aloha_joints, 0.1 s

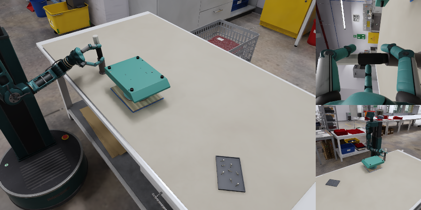R joints -104 -4 100 -135 -49 -27, 71 492 145, 11 99 4, -45 9 -89, 70, tips 0 -43 152, 38 22 152, -38 22 153. Torso joints 546. Base. Camera 1209 30 813, -59 45 -67, 60 80 1
[-1.814, -0.063, 1.747, -2.351, -0.854, -0.468, 0.47, 0.000, -0.043, 0.152, 0.038, 0.022, 0.152, -0.038, 0.022, 0.153, 0.546, 0.000, 0.000, 0.000]

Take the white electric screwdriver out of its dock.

[-1.814, -0.063, 1.748, -2.351, -0.853, -0.468, 0.41, 0.000, -0.038, 0.152, 0.032, 0.018, 0.151, -0.032, 0.018, 0.152, 0.546, 0.000, 0.000, 0.000]
